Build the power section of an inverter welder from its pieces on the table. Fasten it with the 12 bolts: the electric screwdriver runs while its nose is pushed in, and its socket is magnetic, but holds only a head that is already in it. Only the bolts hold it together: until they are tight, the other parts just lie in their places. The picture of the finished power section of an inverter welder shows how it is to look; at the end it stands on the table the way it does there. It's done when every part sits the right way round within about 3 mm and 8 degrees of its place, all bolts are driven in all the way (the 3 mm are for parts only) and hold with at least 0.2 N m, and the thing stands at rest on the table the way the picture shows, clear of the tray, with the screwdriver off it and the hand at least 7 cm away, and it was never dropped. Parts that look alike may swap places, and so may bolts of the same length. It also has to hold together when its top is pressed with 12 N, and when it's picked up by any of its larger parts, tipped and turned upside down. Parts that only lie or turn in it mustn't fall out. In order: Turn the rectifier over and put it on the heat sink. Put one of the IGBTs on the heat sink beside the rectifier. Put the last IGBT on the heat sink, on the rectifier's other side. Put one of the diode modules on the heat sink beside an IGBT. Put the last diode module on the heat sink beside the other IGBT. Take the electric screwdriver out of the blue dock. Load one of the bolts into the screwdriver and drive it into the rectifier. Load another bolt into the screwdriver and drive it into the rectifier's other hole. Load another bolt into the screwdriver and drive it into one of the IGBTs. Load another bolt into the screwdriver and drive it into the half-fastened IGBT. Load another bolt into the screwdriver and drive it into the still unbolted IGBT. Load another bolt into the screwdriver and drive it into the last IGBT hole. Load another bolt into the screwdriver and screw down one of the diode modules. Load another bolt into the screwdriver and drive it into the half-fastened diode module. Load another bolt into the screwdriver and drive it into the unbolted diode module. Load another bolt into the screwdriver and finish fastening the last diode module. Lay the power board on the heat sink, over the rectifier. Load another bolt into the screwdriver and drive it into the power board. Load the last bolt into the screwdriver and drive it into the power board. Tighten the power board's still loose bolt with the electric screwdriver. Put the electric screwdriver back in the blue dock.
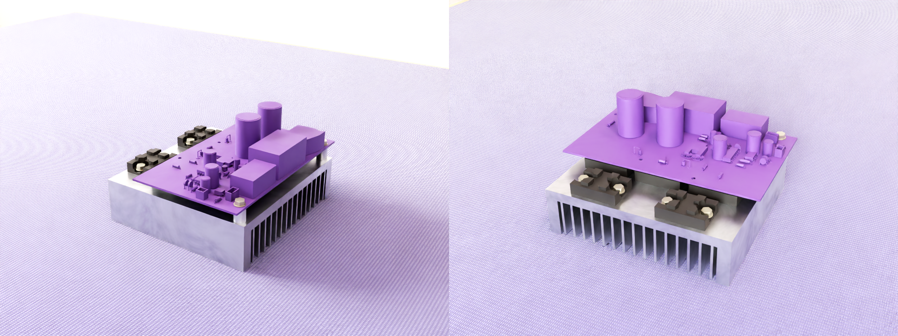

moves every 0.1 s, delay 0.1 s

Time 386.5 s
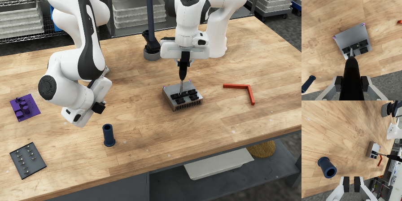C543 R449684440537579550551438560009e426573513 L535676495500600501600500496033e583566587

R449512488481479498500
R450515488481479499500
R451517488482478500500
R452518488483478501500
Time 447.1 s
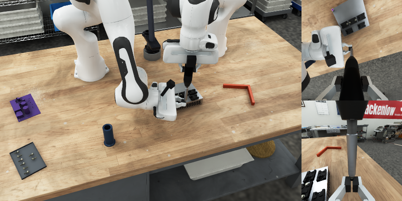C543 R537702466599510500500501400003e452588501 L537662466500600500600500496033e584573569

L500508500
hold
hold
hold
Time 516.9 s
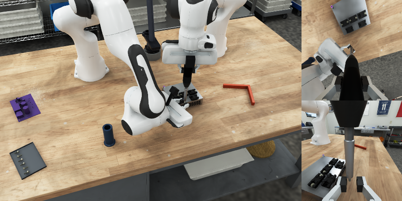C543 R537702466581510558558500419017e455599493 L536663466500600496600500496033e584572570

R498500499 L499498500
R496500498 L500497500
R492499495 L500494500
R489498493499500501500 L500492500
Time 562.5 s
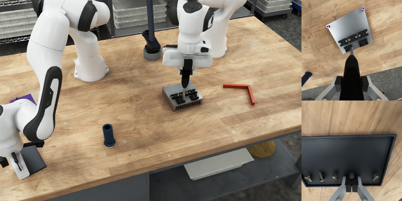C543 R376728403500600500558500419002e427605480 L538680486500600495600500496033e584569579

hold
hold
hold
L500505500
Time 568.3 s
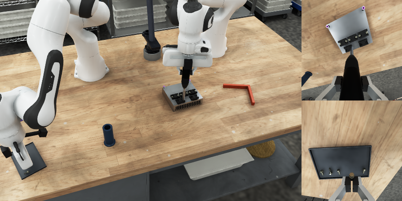C543 R384716406507600502556498418003e428594487 L538680486500600494600500496034e584568579

R546481517505503488500 L500478495
R547482517505503487500 L500476490
R548484518505502487500 L499473484
R549487519505502487500 L498472478
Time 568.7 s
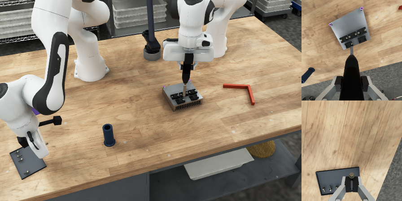C543 R405707414525597508552493415003e429584498 L538670483500600494600500496034e584567583

R550491519506502487500e505489514 L498472474
R550492520506502487500 L498473473
R549492520506502487500 L498475474
R548492519505503487500 L498481477
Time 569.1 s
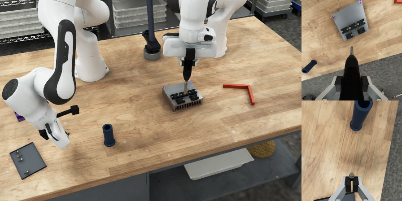C543 R426703423542590514548491413003e430579504 L537659473500600495600500496034e584569578

R549494520506502487500 L499488482
R550495521506502488500 L500495488
R550494520506502488500 L499500493
R550494520506502487500 L499503497
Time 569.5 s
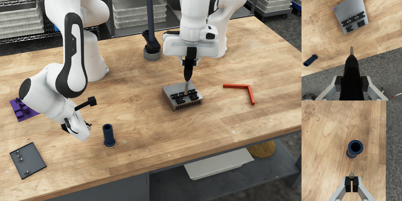C543 R446701431557580519543490410003e432577508 L536655466500600494600500496034e584571574

R549493518506502487500 L499504500
R550494518506502487500 L500502500
R550493517506502488500
R549494519506501488500
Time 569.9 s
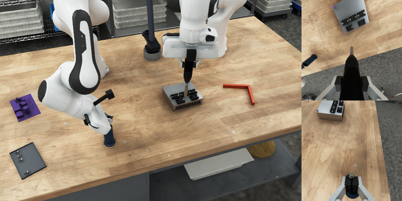C543 R464698438569568522539491408003e433576509 L536656466500600494600500496034e584571573

R548494519506501487500
R548495519506502487500
R548495519506502488500
R548496519506501488500
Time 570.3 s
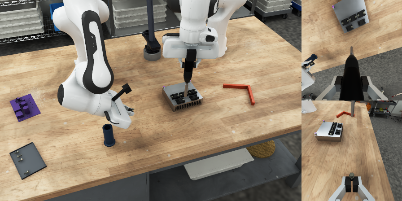C543 R487695447582551526535493407003e437577509 L536656465500600494600500496034e584571573

R549498519506501488500
R549501519507501488500
R549502519507501487500e518512491
R547506518506501488500
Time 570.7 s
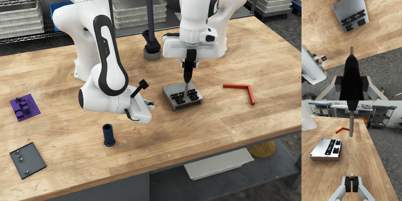C543 R508695455589535530533496406003e443580506 L536656465500600494600500496034e584571573

R546509518506501488500
R544512518506501489500
R541513516505501491500
R535512512504501493500
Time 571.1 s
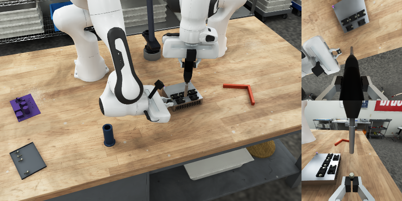C543 R524698462593519531532498405003e449586502 L536656465500600494600500496034e584571573

R527509508503501495500
R518507505
R510504502
R505502501
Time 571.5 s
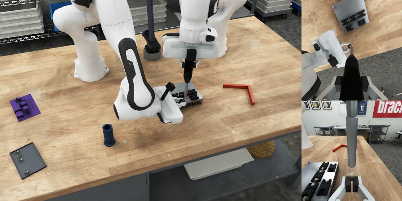C543 R537702466594511531531500405003e454592499 L536656466500600494600500496034e584571573

hold
hold
hold
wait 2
R500500500500500499500
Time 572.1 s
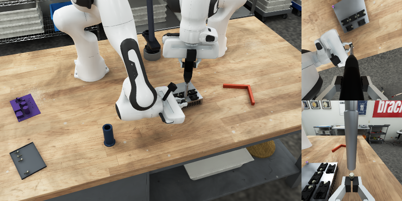C543 R537702466595511531531500405003e454592499 L536656465500600494600500496034e584571573

hold
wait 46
L500500500
L501502500
L501505500
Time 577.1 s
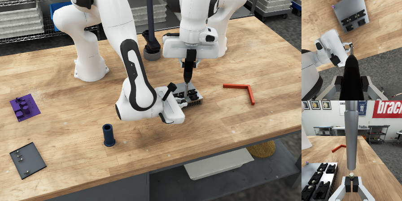C543 R537702466595510531531500405003e454592498 L536656465500600494600500496034e584571573

L501507500
L501508500
R500499500 L501507500
L501506500
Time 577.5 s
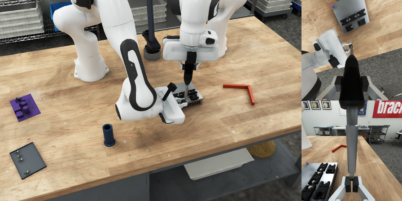C543 R537702466595510531531500405003e454592498 L537660465500600494600500496034e584571572

L501504500
L500504500
R500499500 L500506500
L500507500
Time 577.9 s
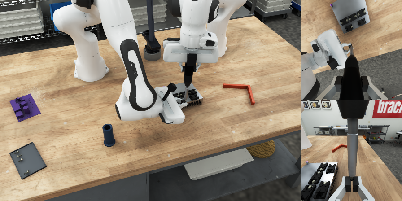C543 R537702466595510531531500405003e454592498 L537661465500600494600500496034e584572571

L500508500
L501508500
hold
L500504501
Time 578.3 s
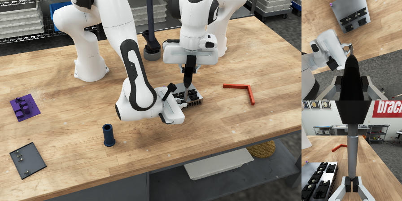C543 R537702466595510531531500405003e455592498 L537663465500600494600500496034e584572571

L500504501
hold
L500502500
R500498500500500500507 L500501500
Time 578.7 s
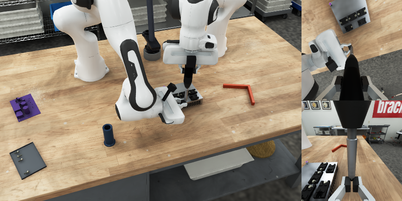C543 R537702466595510531531500405004e454592498 L537663465500600494600500496034e584572571

R500498500 L499500500
L499499501
hold
R500499500500500500507
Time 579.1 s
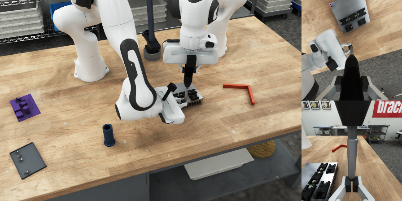C543 R537702466595510531531500405003e454592499 L537662465500600494600499496034e584572571

hold
L500501500
hold
hold
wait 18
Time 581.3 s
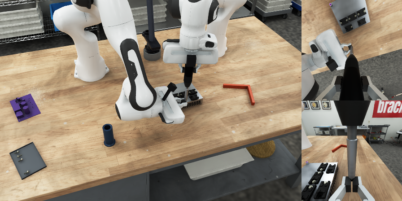C543 R537702466595511531531500405002e454592499 L537662465500600494600500496034e584572571

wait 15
R500500500500500500514
hold
hold
hold
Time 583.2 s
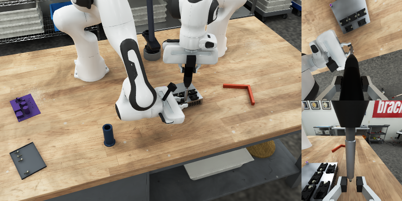C543 R537702466595510531531500405016e454592499 L537663466500600494600500496034e584572571

hold
R498500499 L500497500
R495499498 L500496500
R490499497 L499493500
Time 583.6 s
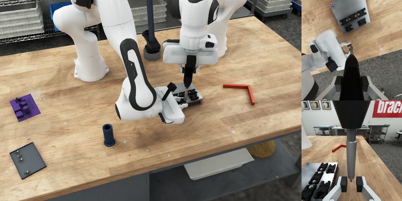C543 R537702466595511531531500405016e454592499 L537662466500600494600500496034e584572571

R486499496499500502500 L499492502
R479498493498500504500 L498493507
R473496490498500507503 L497496512
R467496488497500511500 L495502519
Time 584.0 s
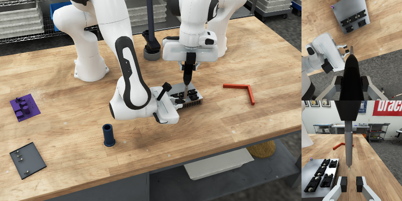C543 R528701463594516530530500405016e451589500 L536660468500600494600500496034e584571574

R466494488495499514497 L493509525
R463494487494499517497 L491514528
R461494486493499519500 L491517527
R458495485493500520497 L493519523
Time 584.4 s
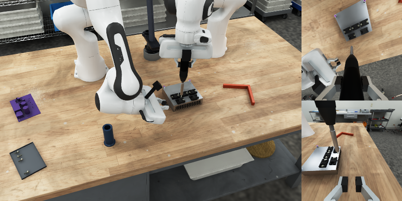C543 R513698457587539528531499405016e445580507 L533665479500600494600500496034e583568580

R455496484493499520497 L495519517
R452497484493499520500 L497517510
R451497484492499520500 L498515504
R450498484492499519497 L499512501
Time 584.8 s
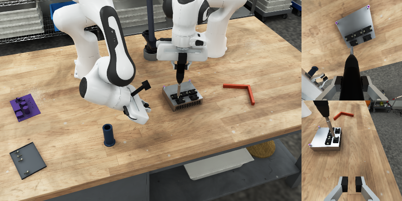C543 R493697451573564523532498405013e439574515 L531673484500600494600500496034e583569579

R450498483492498518500 L499508500
R450499483493498518497 L499504500
R451500483493498517500 L499502500
R451502483494497516500
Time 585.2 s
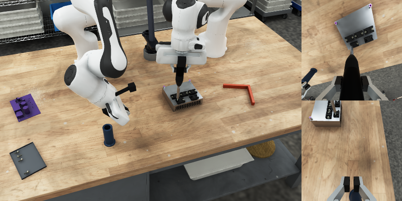C543 R475696445557580518534497406007e435572518 L531676484500600494600500496034e582569578

R452503484494497515500 L500500500
R451504483494497514500
R451505483494497514500
R451506482495497513500
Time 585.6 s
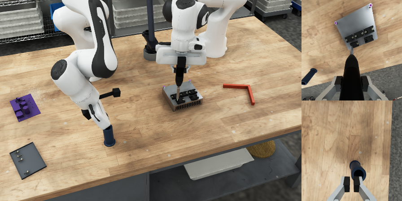C543 R452698437537592512540496408007e431571518 L531676484500600494600500496034e582569578

R452505482495496512500e501504492
R451506481495496511500
R452507482495496510500
R451508483496496510500
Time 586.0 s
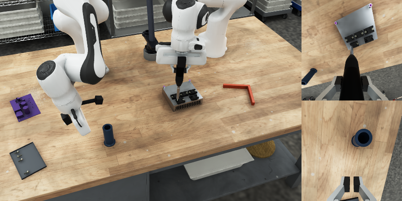C543 R434700430523597508545497411007e431572515 L531676484500600494600500496034e582569578

R451508485496496509500
R451510485497495508500
R451511483497495507500
R452511483497495506500
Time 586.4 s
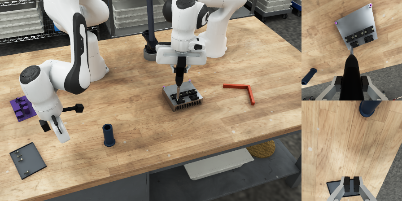C543 R412704422510599504552498415007e430577507 L531676484500600494600500496034e582569578

R452511484497495506500
R453513484498494505500
R453515484498494504500
R452517485498495503500
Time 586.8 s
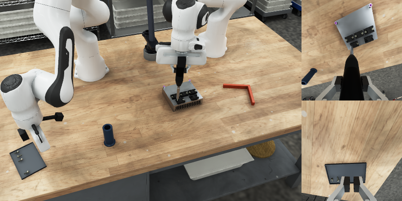C543 R392709415503600502559499419007e427584497 L531676484500600494600500496034e582569578

R455518486499495503500
R462519488499495502500
R470518490499496501500
R478516493499497500500
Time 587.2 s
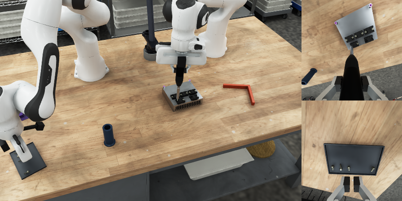C543 R377716411501600501564500423007e423591490 L531676484500600494600500496034e582569578

R487514495499498500500
R494510497
R498507499
hold
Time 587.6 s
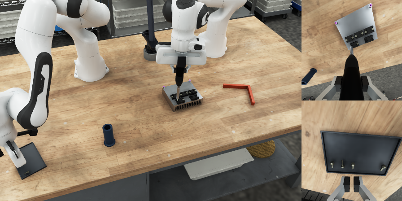C543 R371721409501600500566500425007e419596486 L531676484500600494600500496034e582569578

hold
hold
hold
hold
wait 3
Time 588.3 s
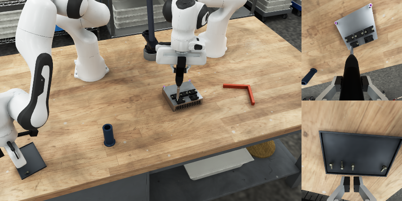C543 R371722409501600500566500425007e419596486 L531676484500600494600500496034e582569578

hold
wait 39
R500501499
R500503499502501502500
R500506499505501504500 L500500500
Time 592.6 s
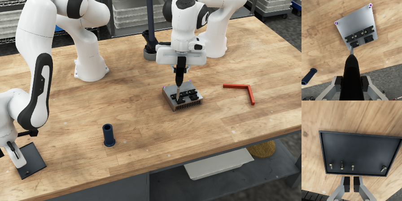C543 R371722409500600500566500425007e419597485 L531676484500600494600500496034e582569578

R501509499507502506500 L500501499
R500511500507502507500 L500502499
R501510500505501505500 L500502499
R500507500 L500503500
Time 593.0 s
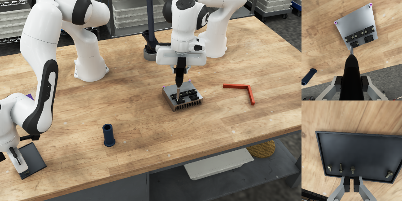C543 R371726409492599509563512424007e424602482 L531677483500600494600500496034e582570577

R500504500 L500503500
R500502499 L500503500
L500502500
R500501500 L500503500
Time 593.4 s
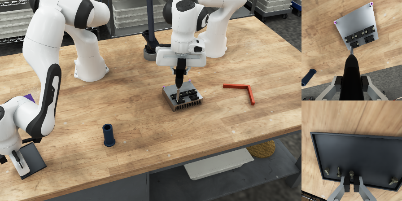C543 R372727408491599510563513424007e424603481 L531678483500600494600500496034e582570576

R501501499
R502501499 L500501500
R502500499499501499500 L500500500
R501500499497501497500
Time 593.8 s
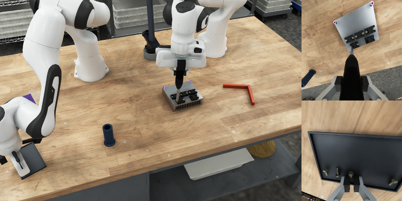C543 R372728408491599510563513424007e424603481 L531679483500600494600500496034e582570575

R501501498495501496500
R501501499494502495500
R501500499494502495500 L500499500
R500500499495501497500
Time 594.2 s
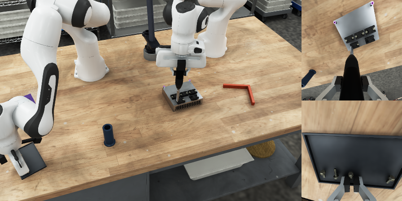C543 R372728407498600503562504421007e420601482 L531679483500600494600500496034e582570575

hold
R501500500499500499500
hold
hold
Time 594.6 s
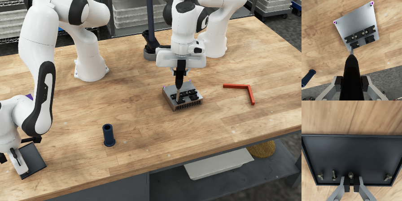C543 R373728407500600500561500421007e419601482 L531679483500600494600500496034e582570575

R500500500
R500500500500500500497
L500501500
L500502500
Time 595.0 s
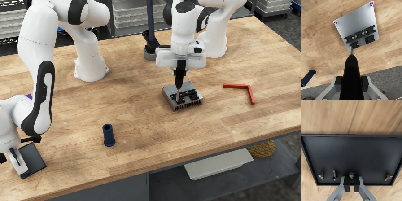C543 R373728407500600500561500421003e419601482 L531679483500600494600500496034e582570575

L500504500
L500507500
L500507500
R500500500500500500507
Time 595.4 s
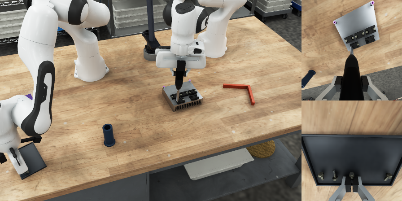C543 R373728407500600500561500421003e419601482 L530680483500600494600500496034e582570575

L500505500
hold
L501506501
hold
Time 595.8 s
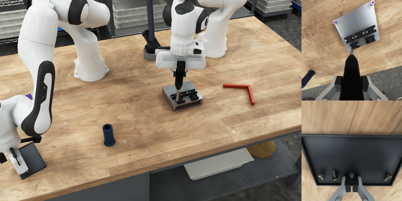C543 R373728407500600500561500421003e419601482 L530680483500600494600499496034e582571575

R500499500
R500497500 L500506501
R500492500
R500489500 L500506501
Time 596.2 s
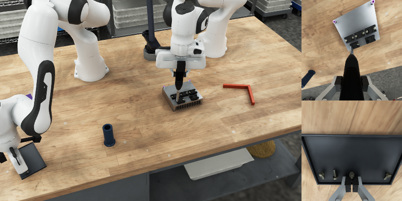C543 R373726407500600500561500421003e419600483 L530681483500600494600500496034e582571574

R500487500
R500488500
R500490499
R500493499 L501506502
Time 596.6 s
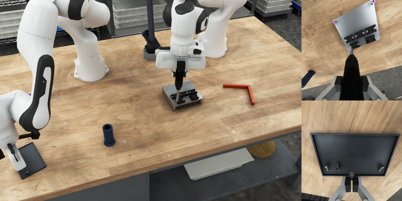C543 R373722407500600499561500421003e420597485 L530681483500600494600500496034e582571574

hold
hold
hold
hold
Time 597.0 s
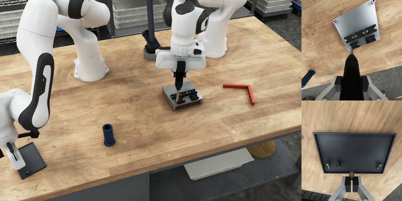C543 R373721407500600500561500421003e420596485 L531681483500600493600500496034e582571574

hold
hold
hold
hold
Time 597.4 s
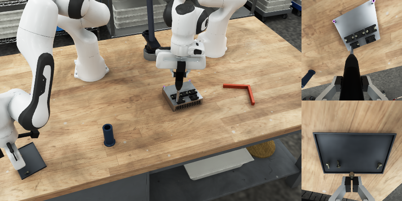C543 R373721407500600500561500421003e420596485 L531681483500600493600500496034e582571574

hold
hold
hold
hold
